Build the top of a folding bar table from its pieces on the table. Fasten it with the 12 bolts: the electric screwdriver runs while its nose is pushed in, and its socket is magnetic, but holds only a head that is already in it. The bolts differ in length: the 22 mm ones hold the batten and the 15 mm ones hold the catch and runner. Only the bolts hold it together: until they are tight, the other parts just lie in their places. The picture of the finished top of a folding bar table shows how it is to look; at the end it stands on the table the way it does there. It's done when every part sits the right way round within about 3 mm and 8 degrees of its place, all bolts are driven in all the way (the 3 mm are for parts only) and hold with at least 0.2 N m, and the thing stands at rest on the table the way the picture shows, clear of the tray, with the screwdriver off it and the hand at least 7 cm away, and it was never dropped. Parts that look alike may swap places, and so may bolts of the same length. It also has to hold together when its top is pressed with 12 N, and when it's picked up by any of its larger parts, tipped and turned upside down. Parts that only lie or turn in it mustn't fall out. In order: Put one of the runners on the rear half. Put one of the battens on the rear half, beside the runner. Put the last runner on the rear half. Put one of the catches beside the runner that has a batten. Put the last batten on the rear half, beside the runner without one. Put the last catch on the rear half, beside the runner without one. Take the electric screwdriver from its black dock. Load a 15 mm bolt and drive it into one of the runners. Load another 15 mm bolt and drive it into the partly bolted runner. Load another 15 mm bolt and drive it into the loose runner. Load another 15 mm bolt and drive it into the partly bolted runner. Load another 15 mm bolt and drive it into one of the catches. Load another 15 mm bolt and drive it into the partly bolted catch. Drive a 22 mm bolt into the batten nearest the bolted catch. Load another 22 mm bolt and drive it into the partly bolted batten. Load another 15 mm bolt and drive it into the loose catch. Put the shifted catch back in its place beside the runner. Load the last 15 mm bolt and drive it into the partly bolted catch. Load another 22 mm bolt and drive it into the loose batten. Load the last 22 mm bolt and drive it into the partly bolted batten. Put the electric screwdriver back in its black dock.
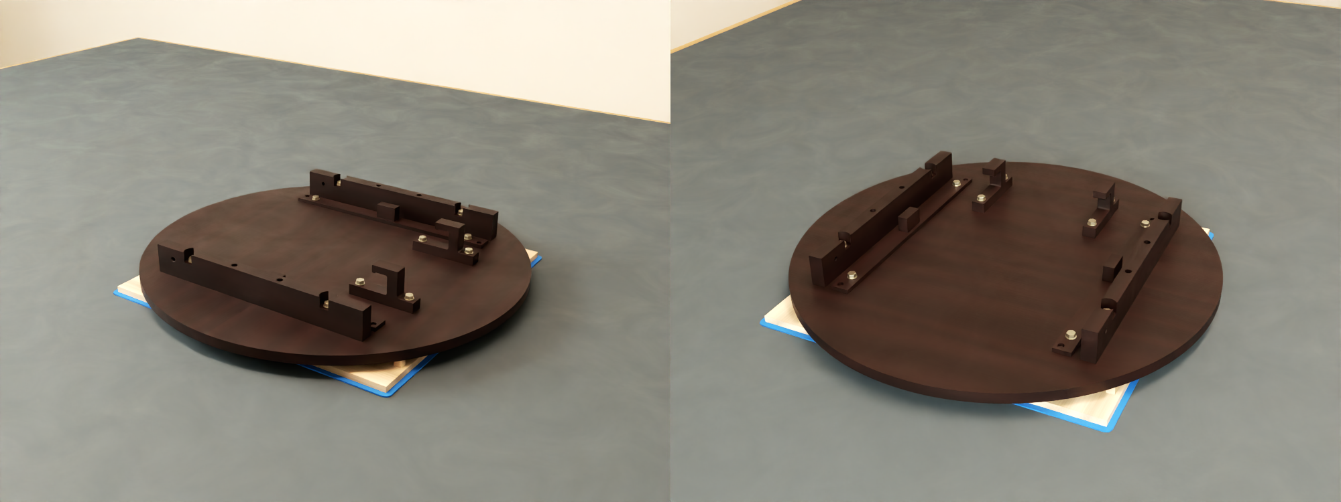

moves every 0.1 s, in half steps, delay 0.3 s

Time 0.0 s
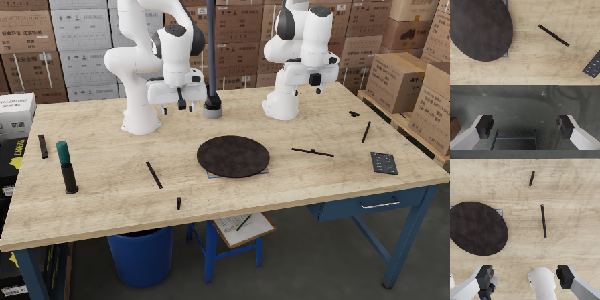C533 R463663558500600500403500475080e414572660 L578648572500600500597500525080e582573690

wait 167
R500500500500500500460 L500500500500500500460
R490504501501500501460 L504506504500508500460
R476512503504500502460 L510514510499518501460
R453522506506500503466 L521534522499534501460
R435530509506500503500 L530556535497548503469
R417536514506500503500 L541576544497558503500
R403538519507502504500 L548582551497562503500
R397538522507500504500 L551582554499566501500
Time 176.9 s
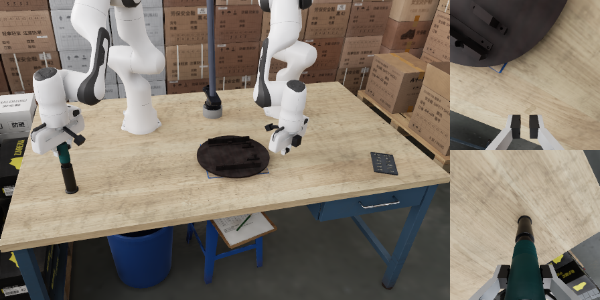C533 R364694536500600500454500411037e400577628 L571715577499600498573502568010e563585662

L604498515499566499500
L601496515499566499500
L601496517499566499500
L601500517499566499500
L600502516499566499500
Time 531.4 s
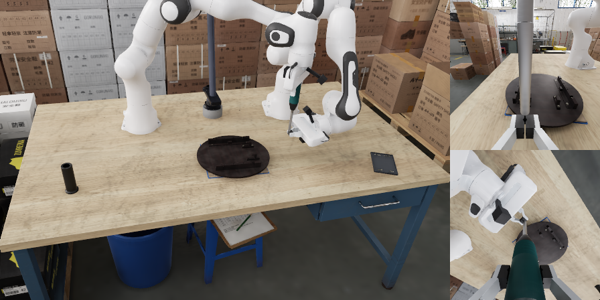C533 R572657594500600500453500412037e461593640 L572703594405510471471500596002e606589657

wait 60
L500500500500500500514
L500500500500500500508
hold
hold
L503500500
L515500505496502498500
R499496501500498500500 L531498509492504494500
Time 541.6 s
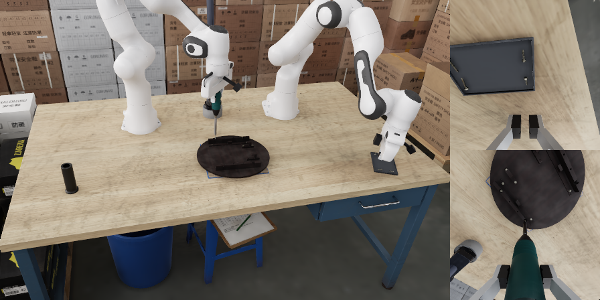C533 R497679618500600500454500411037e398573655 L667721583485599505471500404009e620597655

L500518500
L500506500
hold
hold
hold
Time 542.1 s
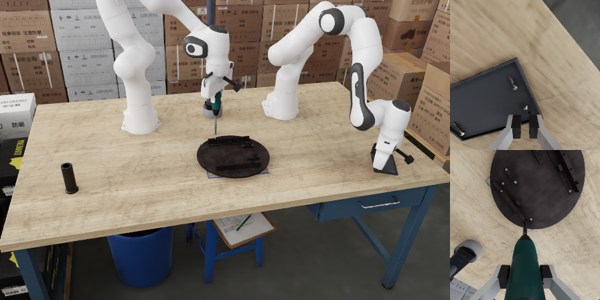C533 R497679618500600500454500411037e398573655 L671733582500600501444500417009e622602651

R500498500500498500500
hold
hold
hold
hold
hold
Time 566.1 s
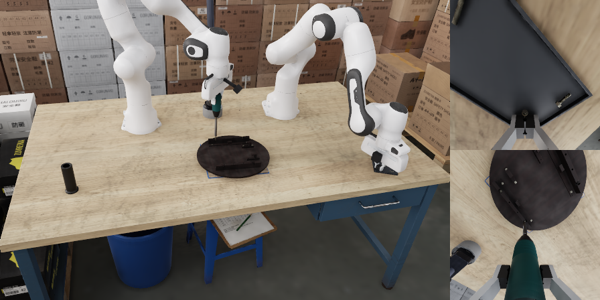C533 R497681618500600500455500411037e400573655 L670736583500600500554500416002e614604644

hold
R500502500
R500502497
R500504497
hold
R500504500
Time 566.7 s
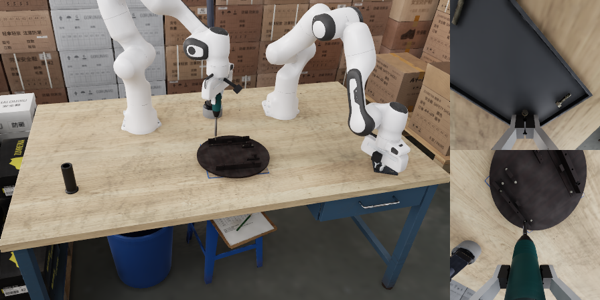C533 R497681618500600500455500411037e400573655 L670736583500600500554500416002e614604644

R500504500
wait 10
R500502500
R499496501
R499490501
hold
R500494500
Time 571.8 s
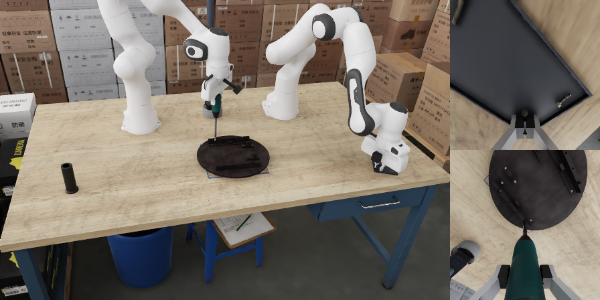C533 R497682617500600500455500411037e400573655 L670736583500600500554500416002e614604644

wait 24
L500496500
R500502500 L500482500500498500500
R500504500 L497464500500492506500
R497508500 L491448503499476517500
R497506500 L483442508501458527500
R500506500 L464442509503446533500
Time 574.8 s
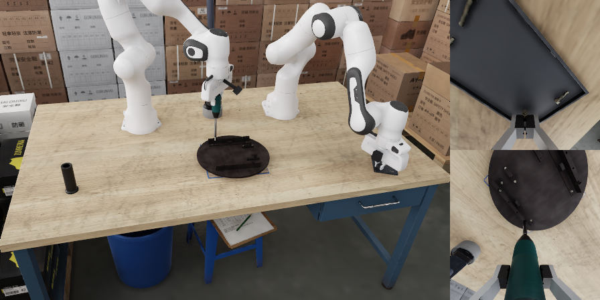C533 R497682617500600500455500411037e400573655 L670735584500600500555500416002e614603645

R500506500 L446448507506442536500
R500504500 L432456506507442537500
R500502500 L429462506510444537500
R500502500 L426472509514444539500
R500502500 L425482510518444540500
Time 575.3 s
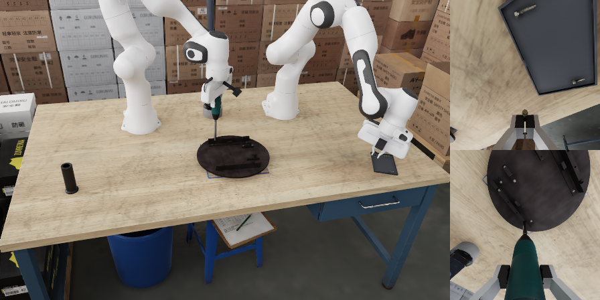C533 R497684617500600500455500411037e402572654 L661720585475597496583519447002e613595653

R500502500 L422488510520446539500
L419488510521448540500
L418488511524448540500
L420488512527448541500
L422488510531452539500
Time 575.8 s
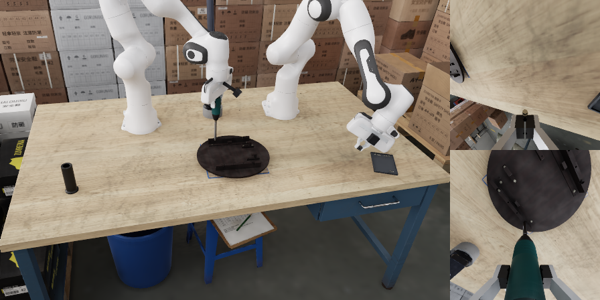C533 R497685617500600500454500411037e402572654 L641714587448585490585552497002e610590658

L423488509533454541500
L422486507534456542500
L420486509537458542500
L420486509537460542500
L418486509540460542500
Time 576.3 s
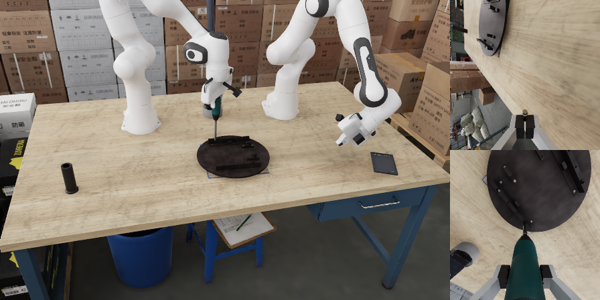C533 R497685617500600500455500411037e402572654 L621711590427566481553571547002e608587661

L413488510541462544500
L409488511541466544500
L408490510541470544500
L406488508542472545500
L406486505542472545500
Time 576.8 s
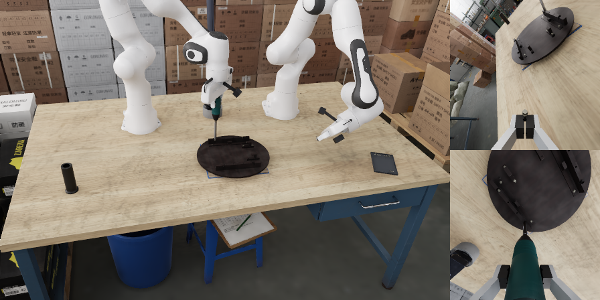C533 R497685617500600500454500411037e402572654 L599707592415544472503558582002e605586662

L414484504541476544500
L431486502534482536500
L452492501526488528500
L473496501518492519500
L487498501512494513500
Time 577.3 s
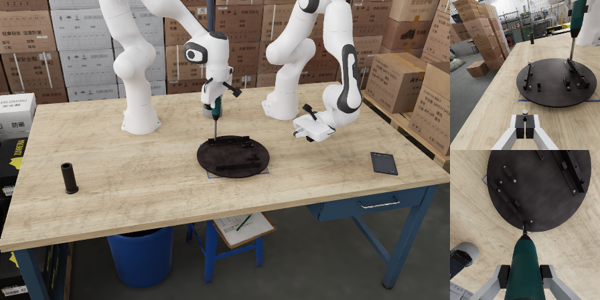C533 R497685617500600500455500411037e402572654 L578704594410524463468521592002e602585662

hold
L499500501
L500500500
hold
hold
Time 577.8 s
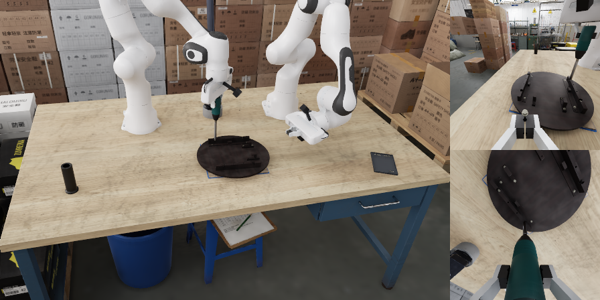C533 R497685617500600500454500411037e402572654 L570703594410515460459500591002e601585660

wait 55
R500502500
hold
R500504500
hold
R500506500
hold
R500506500
R499506499
hold
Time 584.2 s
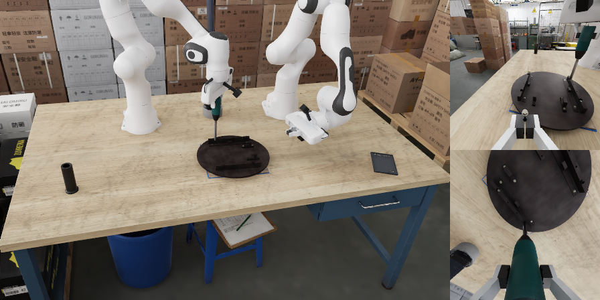C533 R497685617500600500455500411037e403572654 L571703594410515460459500591002e601585660

R500506500
hold
hold
hold
R500506500
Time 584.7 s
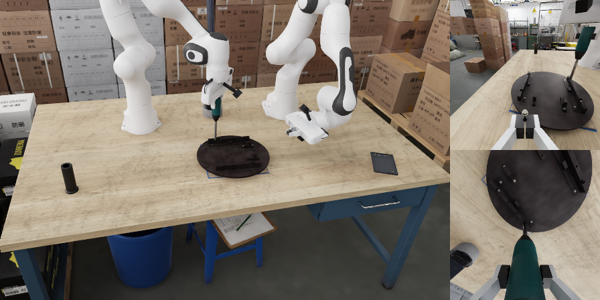C533 R497686617500600500455500411037e403572654 L571703594410515460459500591002e601585660

hold
hold
R499504499
hold
R499506499
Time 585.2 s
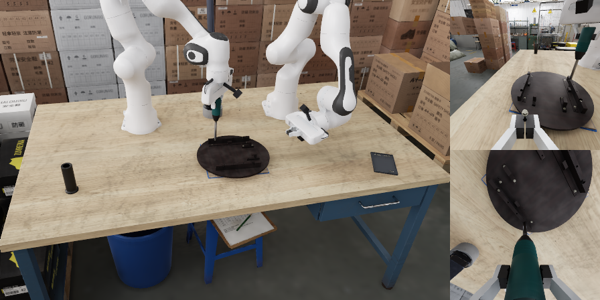C533 R497686617500600500455500411037e403572654 L571703594410515460459500591002e601585660

hold
hold
R500506500
hold
hold
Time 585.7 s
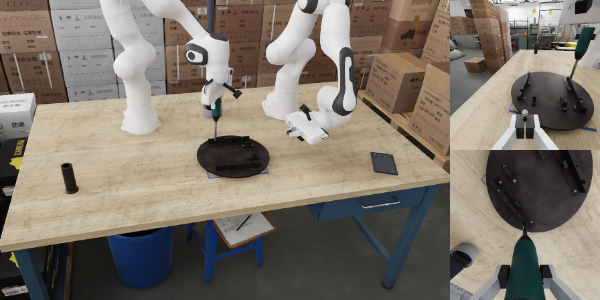C533 R497686617500600500455500411037e403572654 L571703594410515460459500591002e601585660

hold
R497506500
hold
hold
R500506500
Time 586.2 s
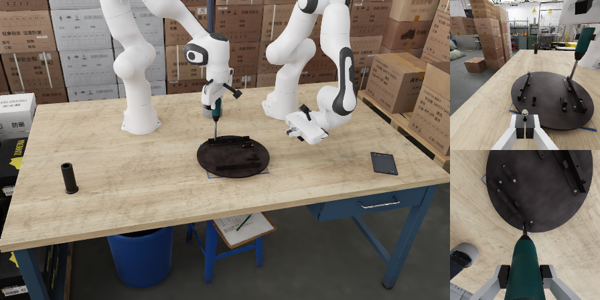C533 R497686617500600500455500411037e404572654 L571703594410515460459500591002e601585660

hold
hold
hold
R500506500
hold
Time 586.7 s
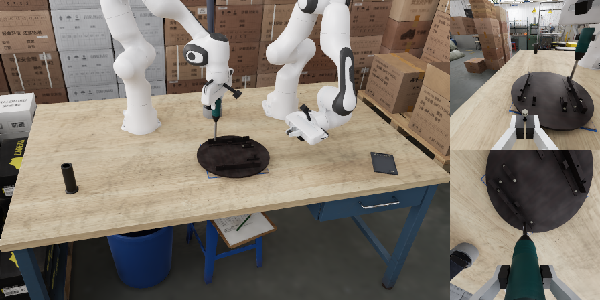C533 R497686617500600500455500411037e404572654 L571703594410515460459500591002e601585660

hold
R500506500
hold
hold
hold
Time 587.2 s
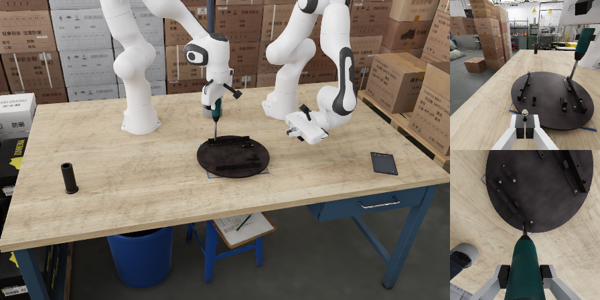C533 R497686617500600500455500411037e404572654 L571703594410515460459500591002e601585660

hold
hold
hold
hold
R500506500
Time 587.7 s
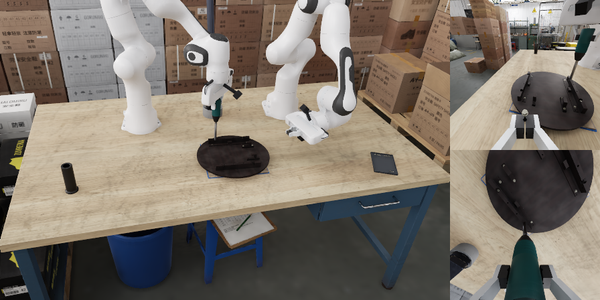C533 R497687617500600500455500411037e404572654 L571703594410515460459500591002e601585660

R499506501
hold
hold
hold
hold
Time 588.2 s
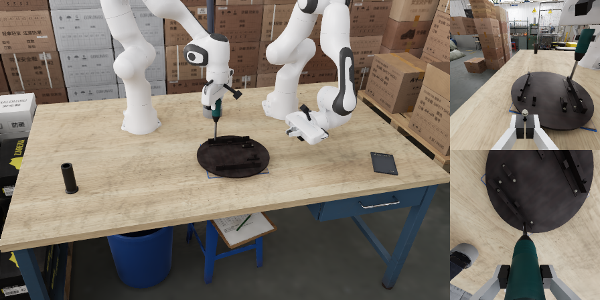C533 R497687617500600500455500411037e404572654 L571703594410515460459500591002e601585660

R500506500
hold
hold
R499506499
hold
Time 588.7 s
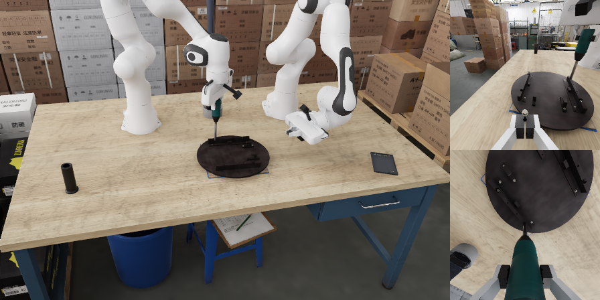C533 R497687617500600500455500411037e404572654 L571703594410515460459500591002e601585660

R497506500
R499506501
hold
hold
R499506499
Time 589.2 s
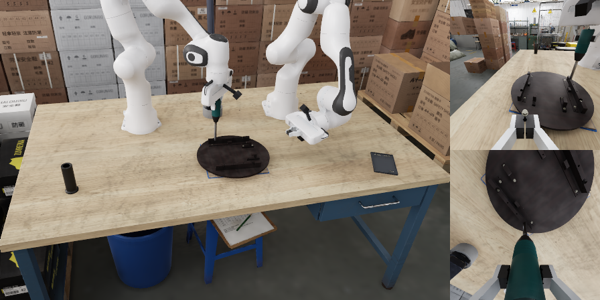C533 R497687617500600500455500411036e404572654 L571703594410515460459500591002e601585660

hold
hold
hold
hold
hold
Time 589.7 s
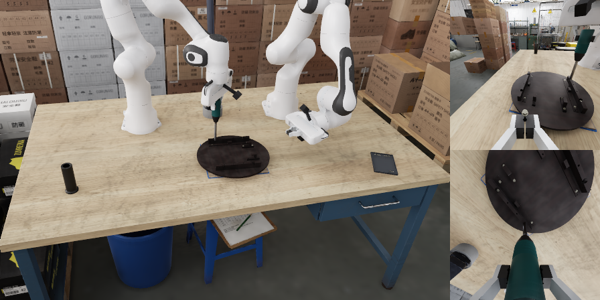C533 R497687617500600500455500411036e404572654 L571703594410515460459500591002e601585660

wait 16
R499496501
R500480503e482502498
R501458501497502500500
R507436499496502498500
R526428492493504496500
R552434482490506495500
R574448474487508495500
R589464466488508493500
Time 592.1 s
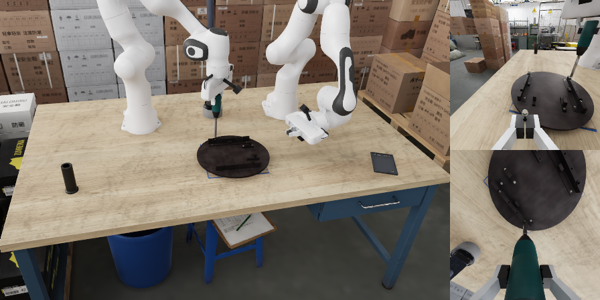C533 R497680618501600498454499411036e398573655 L571703594410515460459500591002e601585660

R593470465490506493500
R593466465492504494500
R594460466493502496500
R593460465496502496500
R592458466
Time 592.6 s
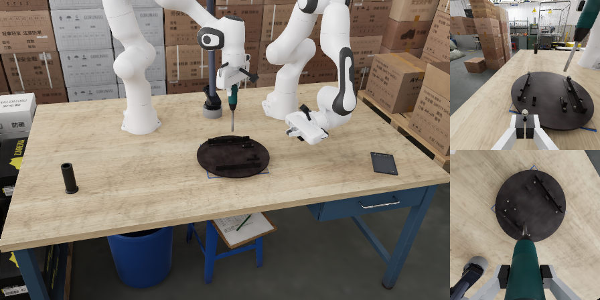C533 R516668611504599489448493415036e409572653 L571703594410515460459500591002e601585660

R590456468
R591454472503496500500
R593452470504496502500
R594450472508496503500
R594450472510494505500
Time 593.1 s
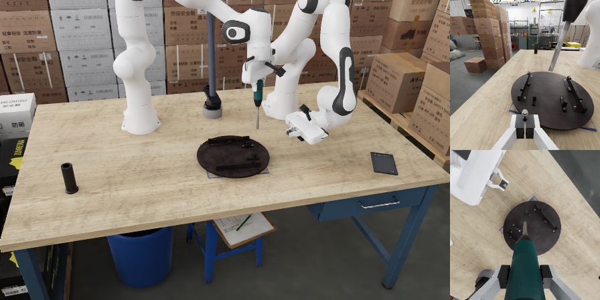C533 R540657602506599486446492416036e428575648 L571703594410515460459500591002e601585660

R587462476510492505500
R576478481510492505500
R553500489508494503500
R527520494507496502500
R510524496
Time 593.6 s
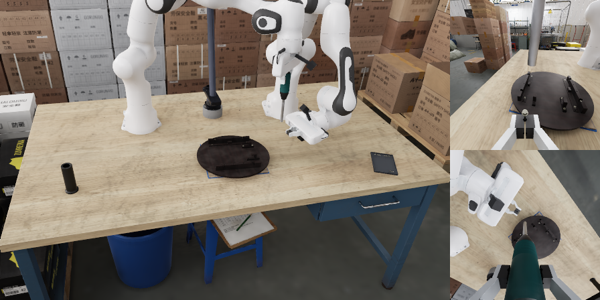C533 R563646595502600494451496413036e450585641 L571703594410515460459500591002e601585660

R503516500
R501506501500500500500
hold
hold
hold
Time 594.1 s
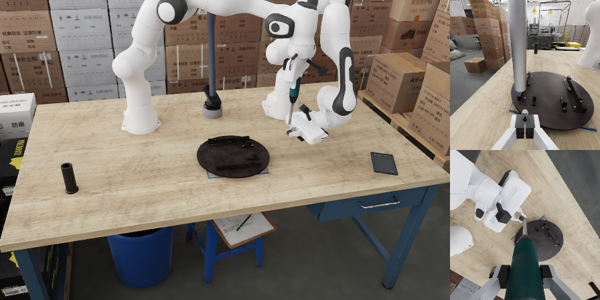C533 R571649593500600499454500411036e459592637 L571703594410515460459500591002e601585660

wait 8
R500498500501500499500
hold
hold
hold
hold
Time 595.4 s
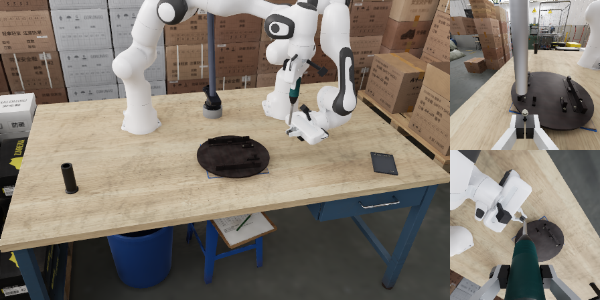C533 R571650593501600500454500411036e459592637 L571703594410515460459500591002e601585660

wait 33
R499504501
R498516504e503500509
R500526506
R501528504
R500522500
R500516500
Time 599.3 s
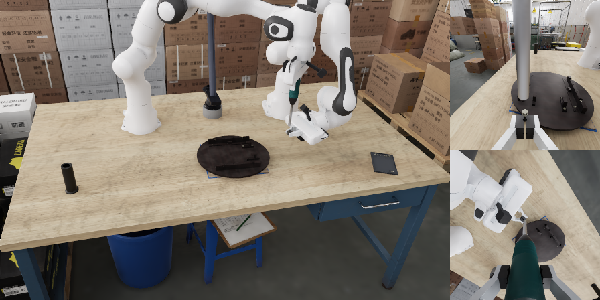C533 R571652594501600500454500411036e459592638 L571703594410515460459500591002e601585660

R499508499
R500504497500502500500
R500500497500508500500
R499500501500516500500
R499500501500526500500
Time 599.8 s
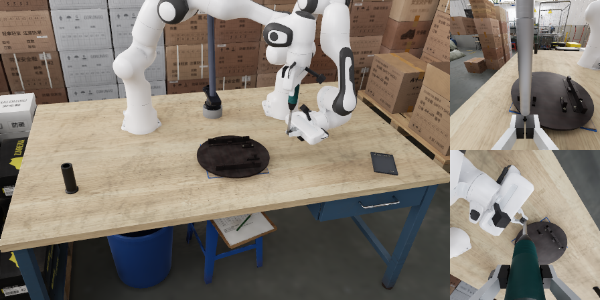C533 R571657594501600500454500411036e459592638 L571703594410515460459500591002e601585660

R500498503500534500500 L500498500
R501500501500540500500
R500500500500546500500
R501500499500550500500
R500500497501552499500
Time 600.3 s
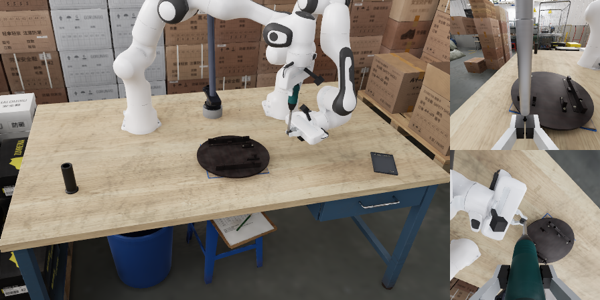C533 R571657594501600500436501424036e459592638 L571703594410515460459500591002e601585660

R500500500500552500500
R499500501500550500500
R500502500500550500500
R500500500500550500500
R499500499500552500500
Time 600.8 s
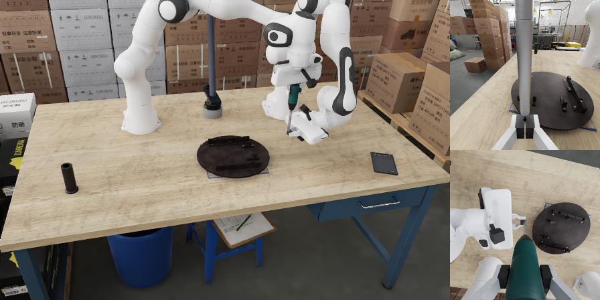C533 R571657594501600500408501461036e460592639 L571703594410515460459500591001e601585660

R500498500500552500500
R500500500500550500500
R500500500500550500500
R499500501500536500500
R499500501500508500500
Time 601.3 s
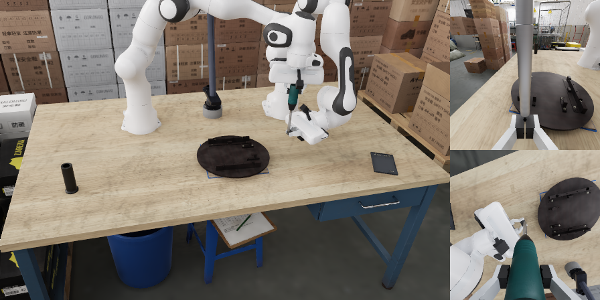C533 R571658594501600500400501503036e460592641 L571703594410515460459500591001e601585660

R500502500500488500500
R500502500
R500502500500498500500
R500500500500506500500
R500500500500508500500
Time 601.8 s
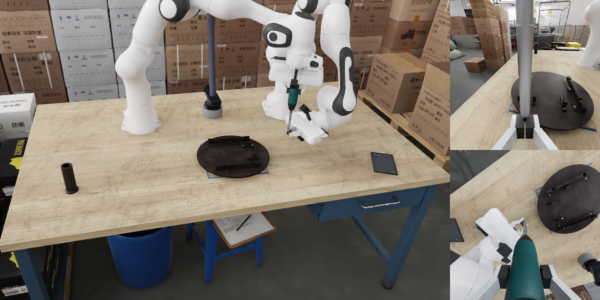C533 R571658594501600500403501524036e460592641 L571703594410515460459500591001e601585660

hold
hold
hold
hold
hold
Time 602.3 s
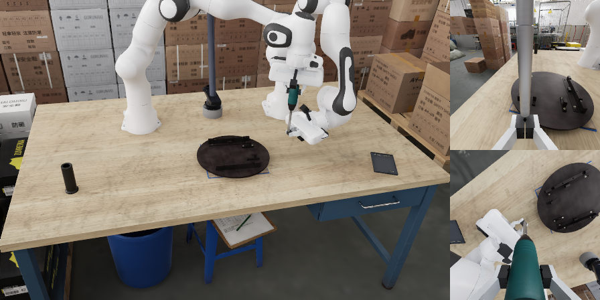C533 R571658594501600500404501526036e460592641 L571703594410515460459500591001e601585660

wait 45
L500500500501500501515
L500500500501500501509
hold
hold
L501500501
L514498506500500497500
R500498500500498500500 L531496509502500493500
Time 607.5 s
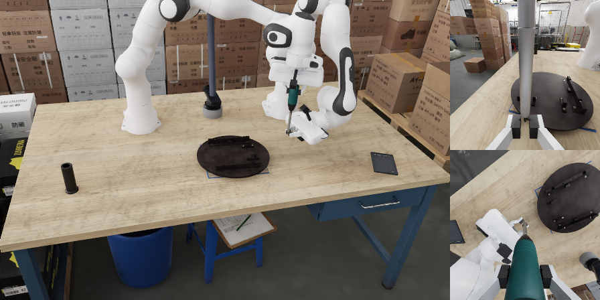C533 R570658594501600500403501526036e460592641 L571703594410515460459500591010e601585660

R494500500500490500500 L558496512506502483500
R484506498500478500500 L580502513511504473500
R466514496501460499500 L597512505515504464500
R451522494503448500500 L603522496516504458500
R442524494501438499500 L607524488514504457500
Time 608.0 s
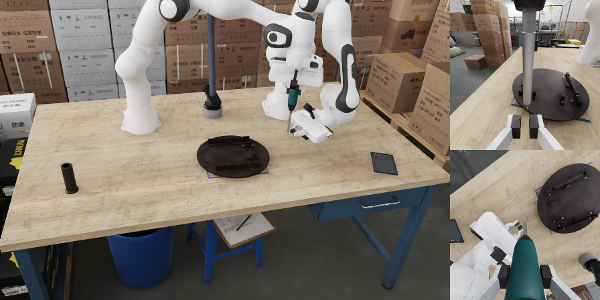C533 R570658594500600500403500523036e460592641 L577702596410520460460500591010e601584663

R441522495500434500500 L609524485516504458500
R439518491500432500500 L608524481516504458500
R441514487500432500500 L608526478514506457500
R444518484500432500500 L607526477514506457500
R449524490499432501500 L606526475514506457500
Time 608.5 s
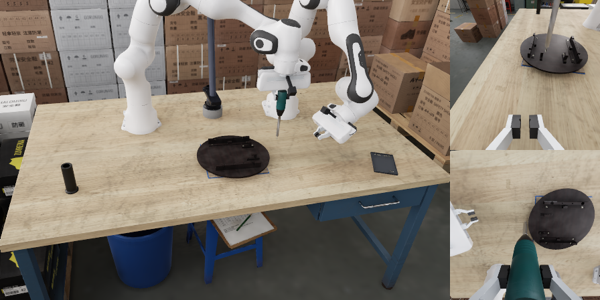C533 R560664593501600501402502481036e451585641 L601706595420551467463502593010e602582667

R456542491497432503500 L607524474513506458500
R468554495499436501500 L608522475513506461500
R482558498499458501500 L611518475513506461500
R494550500500484500500e517508501 L611516475511506462500
R500534500500496500500 L611518475510506464500e507532458
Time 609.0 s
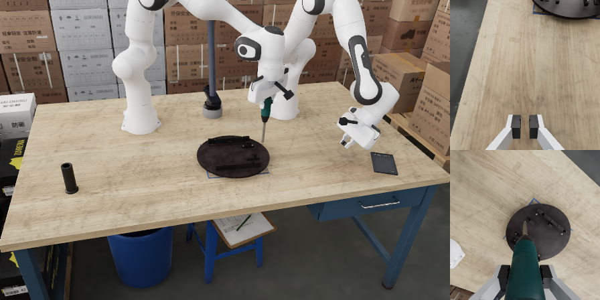C533 R544671590501600500438501422036e443581641 L632713589446582481469502595010e605586661

R499520499 L610522480510508464500
L605526481510508464500
L605530484508508465500
L588542486507508469500
L570554490507506472500
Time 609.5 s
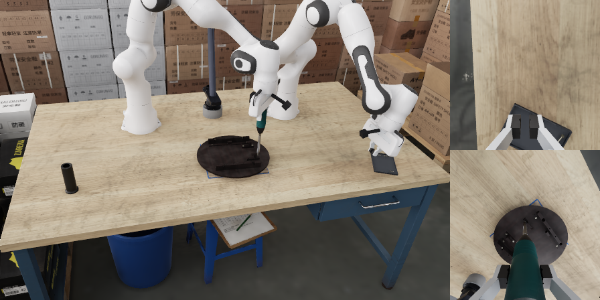C533 R542683589500600500454500411036e445582640 L661718583474596492476501597010e608594652

L541554491506504480500
L520546495503504489500
L507530496
L500520497
L499508499
